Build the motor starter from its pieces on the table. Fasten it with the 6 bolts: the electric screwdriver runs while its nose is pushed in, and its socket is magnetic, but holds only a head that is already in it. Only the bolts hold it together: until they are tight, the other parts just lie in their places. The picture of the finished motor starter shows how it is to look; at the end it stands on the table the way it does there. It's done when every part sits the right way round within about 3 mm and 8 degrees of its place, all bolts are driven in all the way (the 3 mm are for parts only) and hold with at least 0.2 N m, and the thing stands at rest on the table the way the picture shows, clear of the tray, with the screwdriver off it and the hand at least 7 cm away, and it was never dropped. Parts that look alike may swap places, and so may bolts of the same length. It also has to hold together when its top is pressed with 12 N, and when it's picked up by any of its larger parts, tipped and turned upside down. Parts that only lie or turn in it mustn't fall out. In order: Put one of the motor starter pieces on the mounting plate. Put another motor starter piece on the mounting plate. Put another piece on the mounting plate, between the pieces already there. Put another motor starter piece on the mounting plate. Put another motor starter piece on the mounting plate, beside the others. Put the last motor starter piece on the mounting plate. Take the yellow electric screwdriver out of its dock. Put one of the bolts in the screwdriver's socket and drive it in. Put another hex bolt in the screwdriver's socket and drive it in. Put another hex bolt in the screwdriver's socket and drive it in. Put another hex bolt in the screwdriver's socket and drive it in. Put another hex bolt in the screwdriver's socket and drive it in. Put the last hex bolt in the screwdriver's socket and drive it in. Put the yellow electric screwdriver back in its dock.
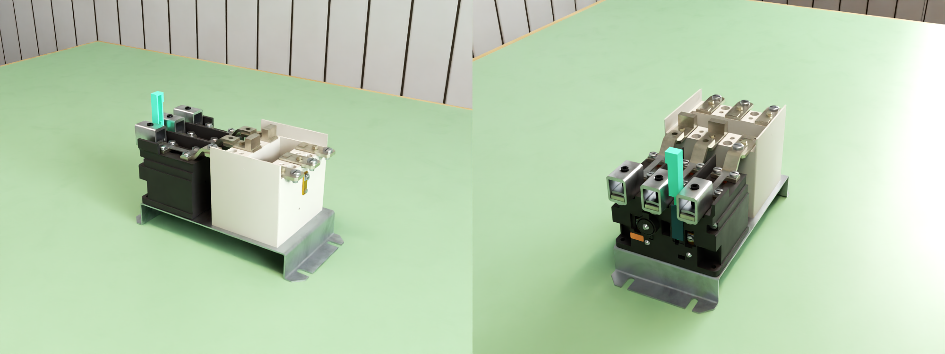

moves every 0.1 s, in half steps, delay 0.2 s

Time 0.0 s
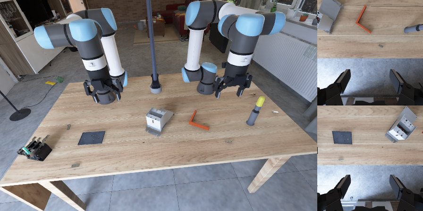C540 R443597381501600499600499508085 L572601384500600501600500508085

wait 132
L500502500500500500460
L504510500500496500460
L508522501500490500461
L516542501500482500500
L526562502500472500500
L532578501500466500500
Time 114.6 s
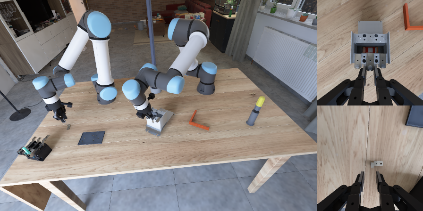C540 R334671432499600499517499401028 L483653410519593533587500450017

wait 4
L500504500
L500508498
L500514498
L500518500
L500518500
L502514498
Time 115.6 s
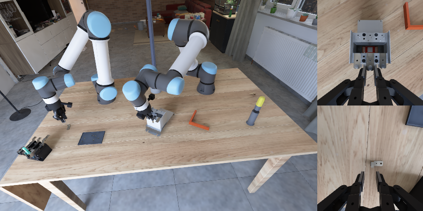C540 R334671432499600499517499401028 L483655409519593533587500450017

L502510498
L500506500
L500506500502500500500
L500506502
hold
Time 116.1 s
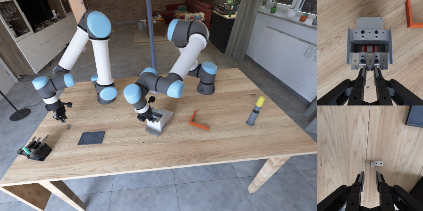C540 R334671432499600499517499401028 L483658409519593533587500450017

hold
hold
L498502502
hold
L498502502
hold
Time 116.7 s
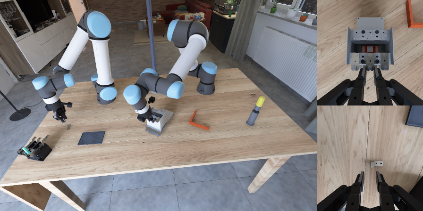C540 R334671432499600499517499401028 L483659410519592533587500450017

L500500500
hold
L500502498
hold
L502502498
hold
L500502500
hold
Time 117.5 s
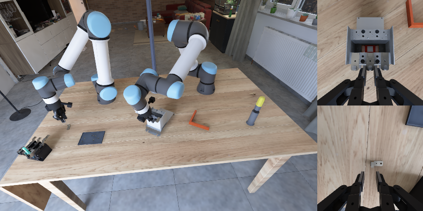C540 R334671432499600499517499401028 L483659409519592534587500450017

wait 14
L500500500498500500515
L500500500498500500504
L500502502500500500500
hold
L500500500
L500496500
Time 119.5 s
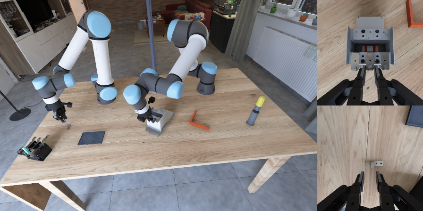C540 R334671432499600499517499401028 L483659410519592533587500450021

L500492500
L500480500
L500468500
L500464500
L500468500
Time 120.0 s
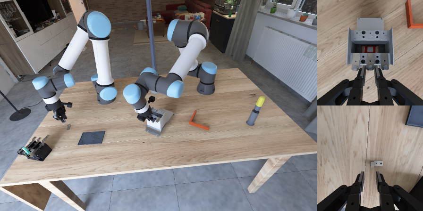C540 R334671432499600499517499401028 L483657410519592533587500450021

L500482500
L500494500
hold
hold
hold
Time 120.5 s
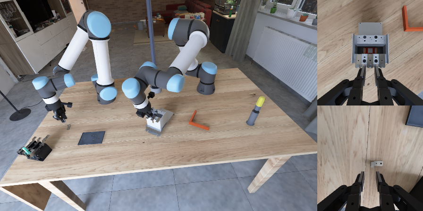C540 R334671432499600499517499401028 L483651410519592533587500450021

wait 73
R502500500500500500490
R504506500
R506516498500502500500
R508530497
R508540495500504500500
R508538495
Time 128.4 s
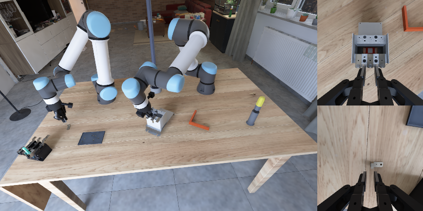C540 R335673431499600499516499401018 L483651410519592533587500450021

R506532496
R504522498
R502514500
R500506500
hold
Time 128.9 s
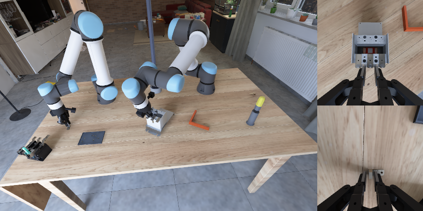C540 R336682430499600499515499401018 L483651410519592533587500450021

hold
R500500500500500500482
hold
hold
hold
hold
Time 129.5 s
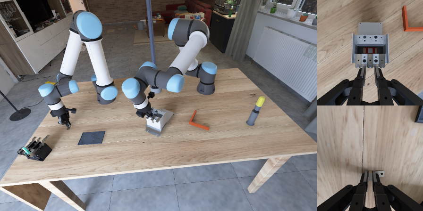C540 R336682430499600499515499401007 L483651410519592533587500450021

R500496500
R500490500
R500482500
R500476500
R500472500
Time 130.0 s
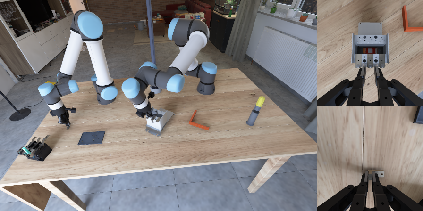C540 R336681430499600499515499401007 L483651410519592533587500450021

R500470500
R502476500
R502484500
hold
hold
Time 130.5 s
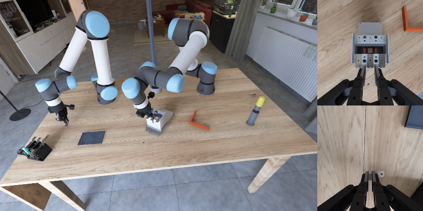C540 R337674430499600499515499401007 L483651410519592533587500450021

hold
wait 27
R504496498500498500500 L506498502500498500516
R515490493500492500500 L519494508500494502500
R533478487500484500500 L539488515498490502500
R552466480500474500500 L560482525496486504500
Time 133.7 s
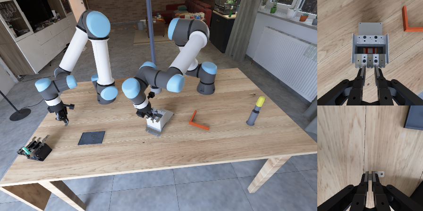C540 R337673430499600499515499401007 L483651410519592533587500450029

R566456473500466500500 L577478534496482504500
R579450470500460500500 L589474539496478506500
R585448469500458498500 L593474540498478506500
R587446469500458498500 L597472540498478506500
R585448469500458498500 L597474540498478504500
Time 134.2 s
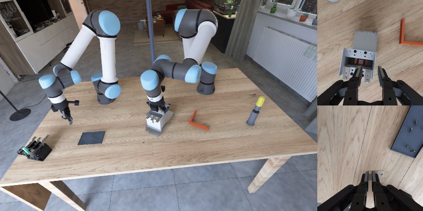C540 R352664424499600499540499408007 L500646417511594533593502464037

R585448467500456498500 L595472540498476504500
R587452467502456498500 L595474540500476504500
R589452471502456498500 L597472540502478504500
R592462481500458498500 L598474534502478504500
R595472494500458498500 L598478528502478504500
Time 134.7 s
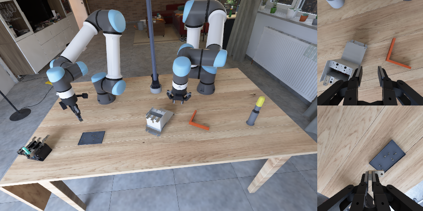C540 R375650416499600499573501432007 L527639428499595532599506485037

R598484508500458498500 L599484516502478504500
R601492518500456498500 L604490502504478504500
R601500522500458498500 L605496490504478504500
R603500522500458498500 L607498487504478504500
R605500520502456498500 L607498487504478502500
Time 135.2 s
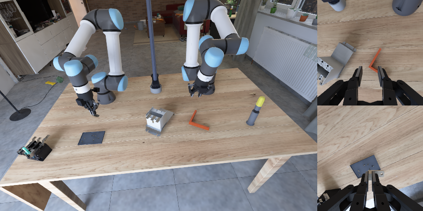C540 R402643415499600499594501466007 L553634434486594531599512506037

R605502518502456496500 L607500489506478502500
R605504516502458496500 L607500497506478504500
R605502512500458498500 L606500505506478504500
R606500508500456498500 L607500515506478504500
R604500506500456498500 L607500521508478505500
